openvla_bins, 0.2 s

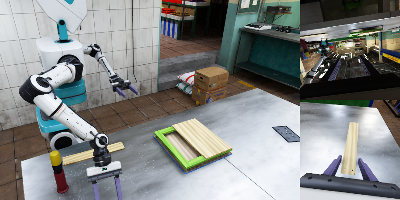R -150 414 844, 20 97 -13, -94 15 -31, 68. L -124 -37 1402, 51 42 -76, 86 -22 46, 76. Base. Camera 1555, 2 -88 -47

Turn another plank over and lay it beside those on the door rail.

129 133 131 128 128 128 134 128 128 128 128 128 128 151 128 128 128
